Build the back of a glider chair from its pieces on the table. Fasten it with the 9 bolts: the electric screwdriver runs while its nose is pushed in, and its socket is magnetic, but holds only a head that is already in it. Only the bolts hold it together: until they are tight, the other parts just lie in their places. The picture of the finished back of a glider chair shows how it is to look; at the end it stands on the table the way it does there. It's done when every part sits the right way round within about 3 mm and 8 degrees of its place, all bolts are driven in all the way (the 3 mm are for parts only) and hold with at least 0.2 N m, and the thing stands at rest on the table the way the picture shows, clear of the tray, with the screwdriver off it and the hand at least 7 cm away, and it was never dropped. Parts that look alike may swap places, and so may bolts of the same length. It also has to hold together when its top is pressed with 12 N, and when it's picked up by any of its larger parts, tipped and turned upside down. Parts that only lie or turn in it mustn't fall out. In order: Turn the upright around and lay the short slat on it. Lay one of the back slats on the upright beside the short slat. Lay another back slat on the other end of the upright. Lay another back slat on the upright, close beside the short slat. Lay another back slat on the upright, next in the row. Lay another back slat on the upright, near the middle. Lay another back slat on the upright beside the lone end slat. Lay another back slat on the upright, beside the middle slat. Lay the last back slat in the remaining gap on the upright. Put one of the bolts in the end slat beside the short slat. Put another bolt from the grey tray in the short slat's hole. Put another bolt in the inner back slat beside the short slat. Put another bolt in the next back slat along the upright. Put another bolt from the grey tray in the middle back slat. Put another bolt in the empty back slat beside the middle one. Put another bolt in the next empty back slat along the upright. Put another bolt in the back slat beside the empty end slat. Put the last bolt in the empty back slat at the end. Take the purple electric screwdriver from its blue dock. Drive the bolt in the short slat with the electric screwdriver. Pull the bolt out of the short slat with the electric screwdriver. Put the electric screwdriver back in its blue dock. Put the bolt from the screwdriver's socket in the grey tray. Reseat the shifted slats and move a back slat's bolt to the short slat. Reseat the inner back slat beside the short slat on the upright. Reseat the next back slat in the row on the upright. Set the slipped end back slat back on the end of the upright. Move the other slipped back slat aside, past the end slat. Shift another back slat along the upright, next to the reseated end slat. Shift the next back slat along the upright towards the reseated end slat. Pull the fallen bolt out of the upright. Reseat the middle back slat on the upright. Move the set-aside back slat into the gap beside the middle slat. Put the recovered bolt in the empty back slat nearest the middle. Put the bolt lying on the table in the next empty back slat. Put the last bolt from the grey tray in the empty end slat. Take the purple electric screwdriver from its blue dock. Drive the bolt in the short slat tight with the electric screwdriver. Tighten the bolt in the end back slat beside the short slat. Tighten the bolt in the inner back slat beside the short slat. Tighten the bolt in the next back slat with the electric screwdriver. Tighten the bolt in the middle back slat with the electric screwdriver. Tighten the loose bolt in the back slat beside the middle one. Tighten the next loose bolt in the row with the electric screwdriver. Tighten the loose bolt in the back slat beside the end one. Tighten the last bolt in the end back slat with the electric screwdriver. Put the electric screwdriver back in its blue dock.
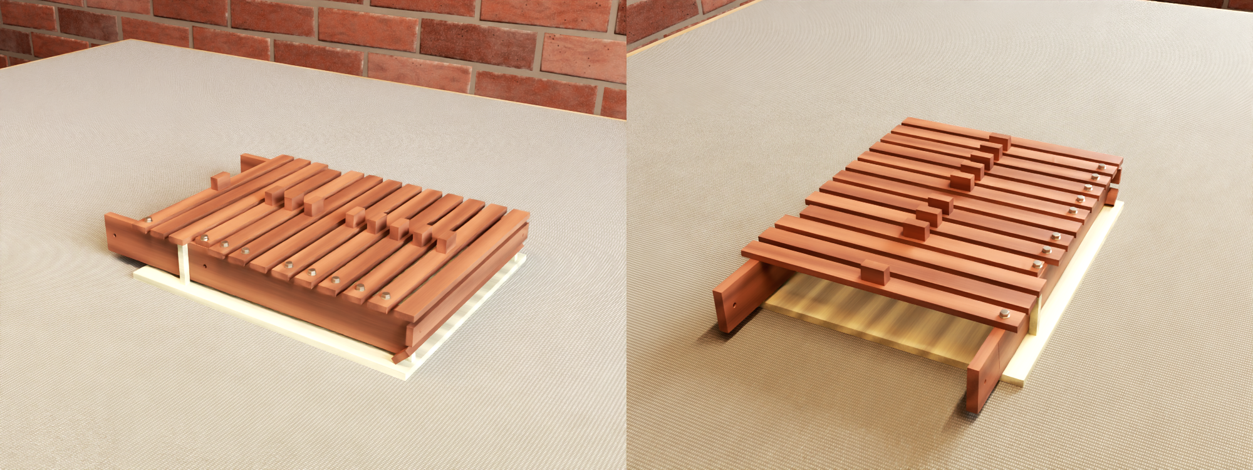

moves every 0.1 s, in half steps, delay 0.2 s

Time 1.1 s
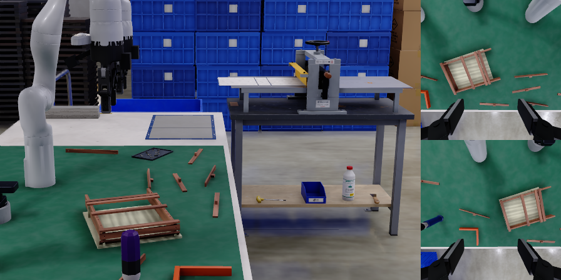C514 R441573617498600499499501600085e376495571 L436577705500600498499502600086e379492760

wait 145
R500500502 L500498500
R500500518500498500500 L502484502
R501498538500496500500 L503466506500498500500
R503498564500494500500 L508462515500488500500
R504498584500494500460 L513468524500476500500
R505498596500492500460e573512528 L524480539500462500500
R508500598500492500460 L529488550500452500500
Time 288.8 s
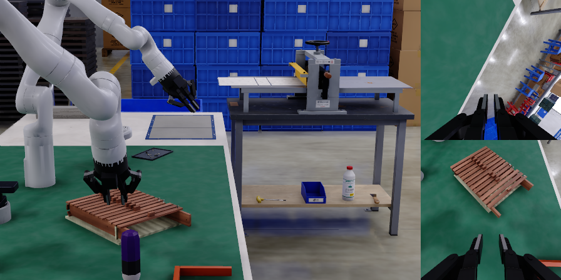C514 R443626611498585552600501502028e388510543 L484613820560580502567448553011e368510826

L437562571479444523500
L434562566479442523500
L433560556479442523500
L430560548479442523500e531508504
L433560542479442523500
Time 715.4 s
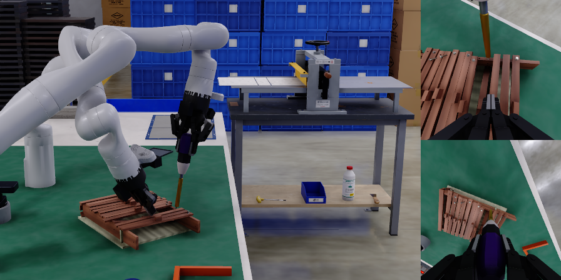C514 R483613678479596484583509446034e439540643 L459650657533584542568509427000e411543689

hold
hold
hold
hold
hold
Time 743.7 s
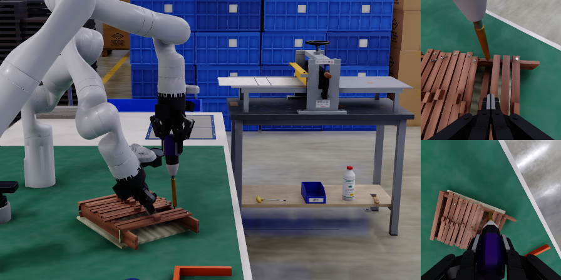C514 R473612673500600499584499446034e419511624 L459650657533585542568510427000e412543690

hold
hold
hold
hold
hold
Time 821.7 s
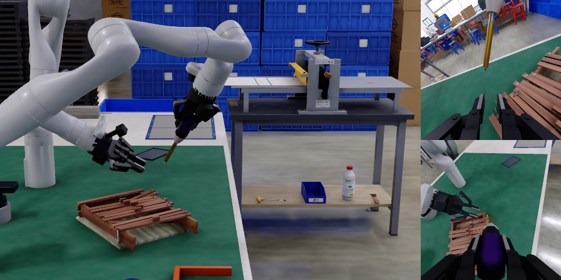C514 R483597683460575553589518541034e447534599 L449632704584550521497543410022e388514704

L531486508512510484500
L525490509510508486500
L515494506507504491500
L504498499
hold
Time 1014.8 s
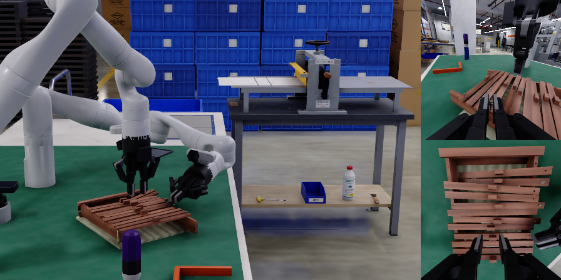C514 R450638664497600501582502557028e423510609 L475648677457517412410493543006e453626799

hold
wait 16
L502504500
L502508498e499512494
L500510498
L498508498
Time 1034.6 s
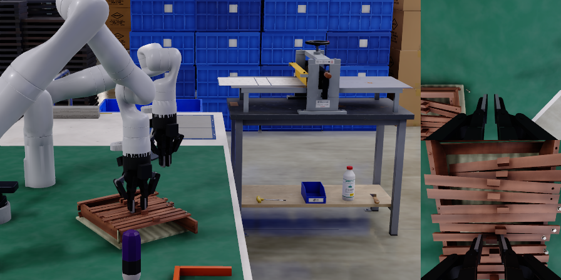C514 R450650664497600501582502557028e428515612 L465638732499600499581502558011e450568809

R500500500500500500484
hold
hold
hold
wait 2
R500500500500500500494
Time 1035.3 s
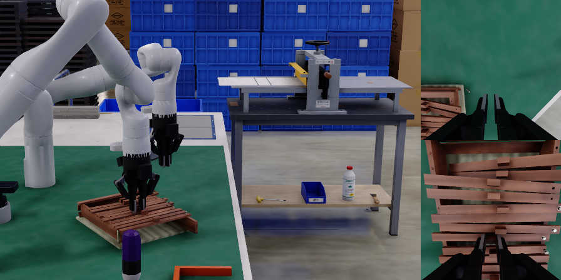C514 R450650664497600501582502557017e428515612 L465638732499600499581502558011e450568809

hold
hold
hold
hold
hold
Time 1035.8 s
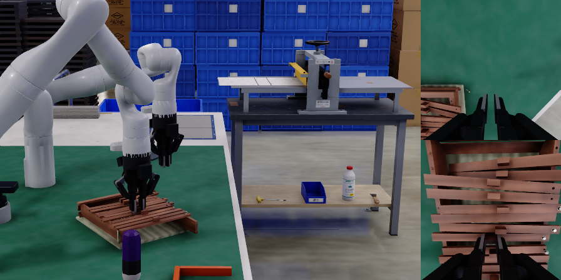C514 R450650664497600501582502557017e428515612 L465638732499600499581502558011e450568809

hold
hold
hold
hold
hold
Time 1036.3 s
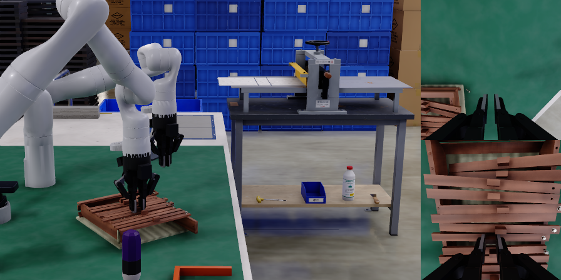C514 R450650664497600501582502557017e428515612 L465638732499600499581502558011e450568809

hold
R500494500
R500488500
R502482500e496496488
R502480500
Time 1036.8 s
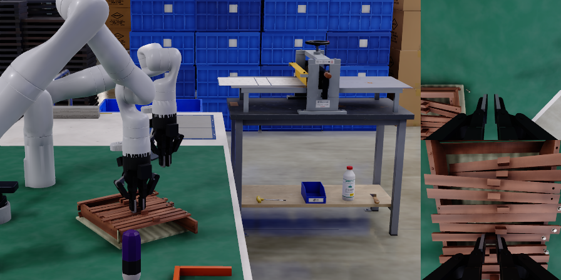C514 R450650664497600501582502557017e428515612 L465638732499600499581502558011e450568809

R504482501500498500500
R508488501
R508496499
hold
R500500500500498500500
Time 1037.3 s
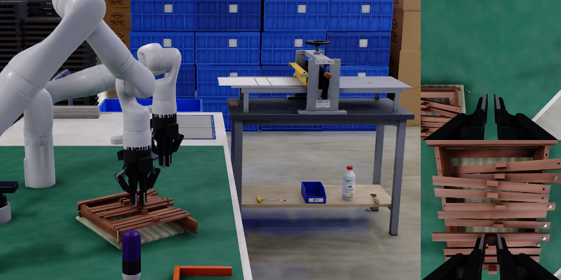C514 R451645664498600501582501558017e427514610 L465638732499600499581502558011e450568809

R500500500
hold
hold
hold
hold
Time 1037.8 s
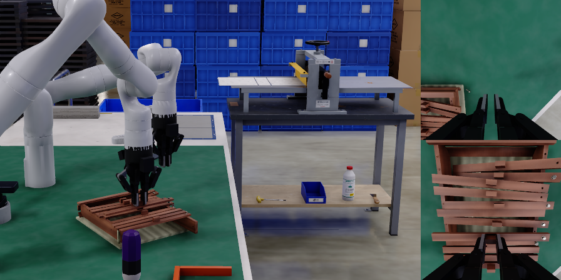C514 R452645664497600501581501558017e427514610 L465638732499600499581502558011e450568809

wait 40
R500506500
R502514500502500500500
R500518500
R502516500
R500514500
R500510498
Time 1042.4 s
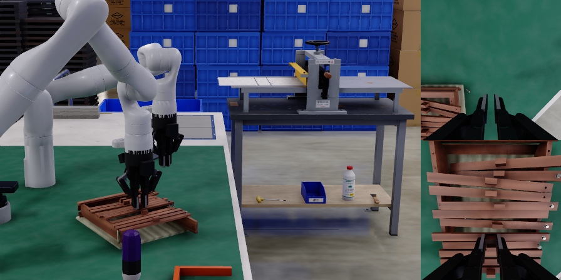C514 R452648664497600502581501558017e428515610 L465638732499600499581502558011e450568809

R500506500
hold
R500502500
hold
hold
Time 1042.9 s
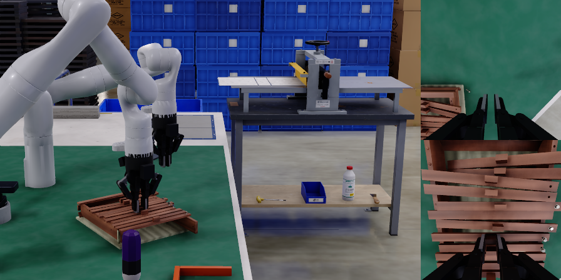C514 R452650664497600502581501558017e429516611 L465638732499600499581502558011e450568809

hold
hold
hold
hold
hold
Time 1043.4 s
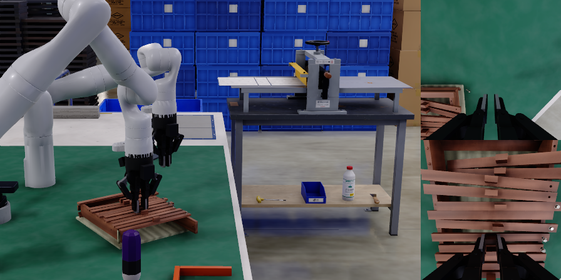C514 R452650664497600502581501558017e429516611 L465638732499600499581502558011e450568809

hold
hold
hold
hold
hold
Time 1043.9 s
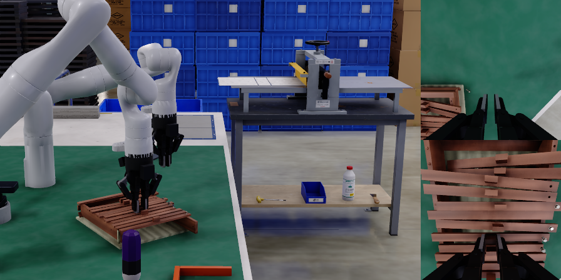C514 R452650664497600502581501558017e429516611 L465638732499600499581502558011e450568809

hold
hold
hold
hold
hold
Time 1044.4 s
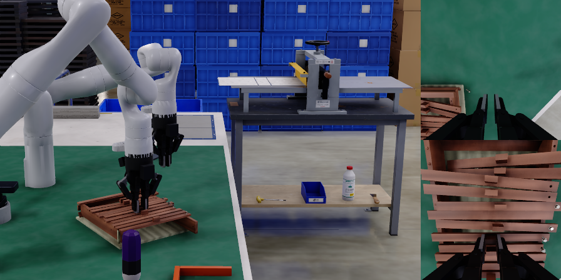C514 R452650664498600502581501558017e429516611 L465638732499600499581502558011e450568809

hold
hold
hold
hold
hold
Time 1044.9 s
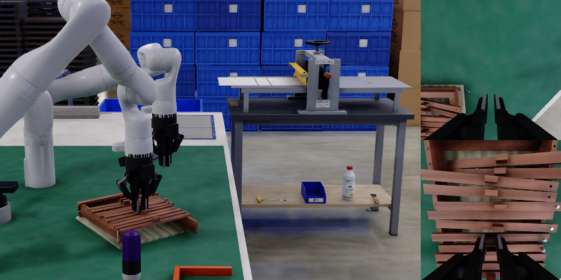C514 R452650664498600502581501558017e429516611 L465638732499600499581502558011e450568809

hold
hold
hold
hold
hold
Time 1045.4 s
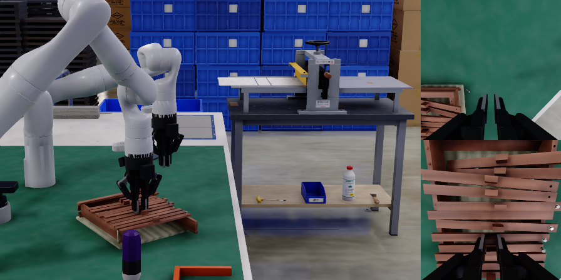C514 R452650664498600502581501558017e429516611 L465638732499600499581502558011e450568809

hold
hold
hold
hold
hold
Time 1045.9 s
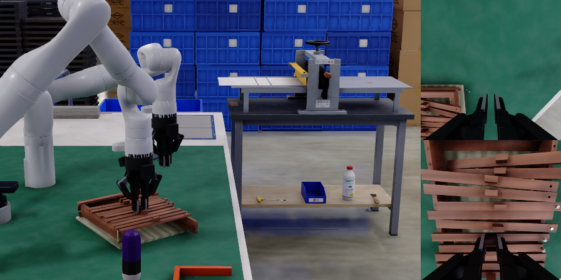C514 R452650664498600502581501558017e429516611 L465638732499600499581502558011e450568809

hold
hold
hold
hold
hold
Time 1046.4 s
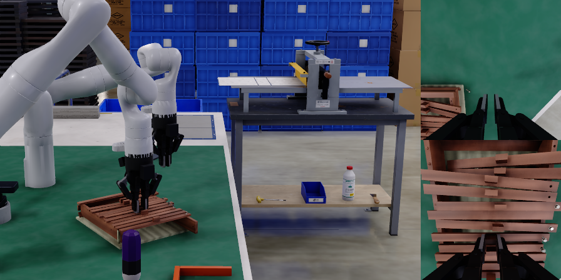C514 R452650664498600502581501558017e429516611 L465638732499600499581502558011e450568809

hold
hold
hold
hold
hold
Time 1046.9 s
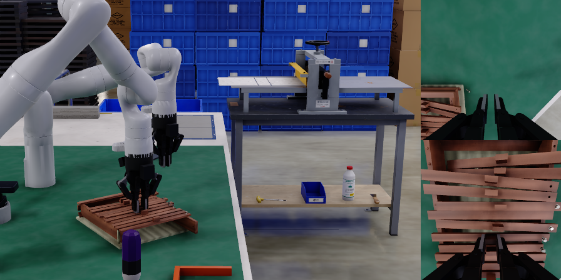C514 R452650664498600502581501558017e429516611 L465638732499600499581502558011e450568809

hold
hold
hold
hold
R500500500500500500514
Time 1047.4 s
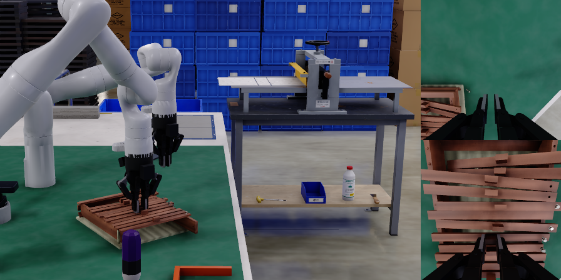C514 R452650664498600502581501558017e429516611 L465638732499600499581502558011e450568809

R500500500500500500511
hold
hold
R500492500
R500476500
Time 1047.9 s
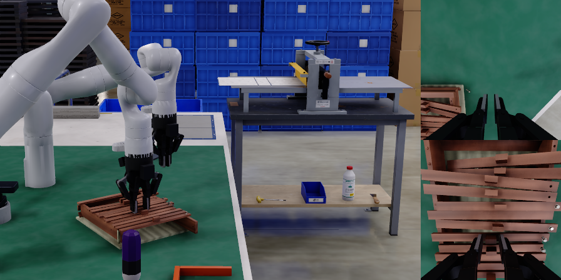C514 R452650664498600502581501558028e429516611 L465638732499600499581502558011e450568809

R501464506500502500500
R498464516498506500500
R495476525498506502505
R496490527
R498500516498502500500
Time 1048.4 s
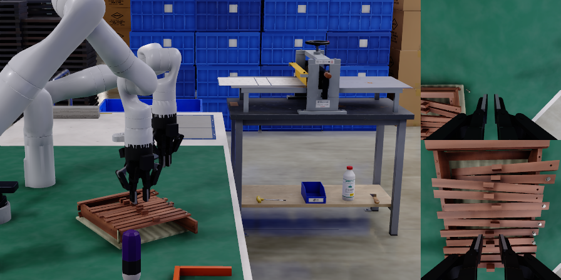C514 R452643666497600502583501556028e426514610 L465638732499600499581502558011e450568809

R497502510
R499500506500502500497
hold
hold
hold
